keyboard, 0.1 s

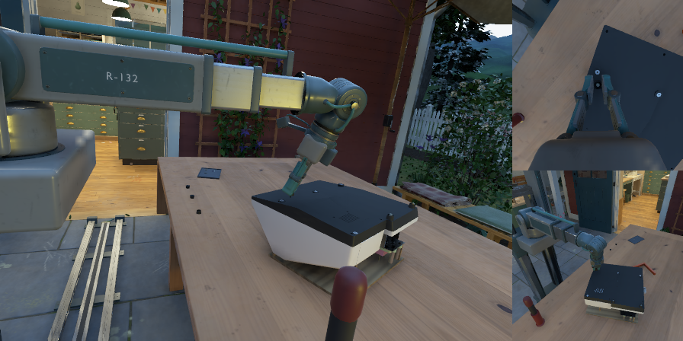R 103 216 671, -34 93 16, 42 0 91, 15. Base. Camera 1163, 3 26 96, 100 -10 0

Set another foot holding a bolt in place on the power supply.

> a5 f2 w2 x5
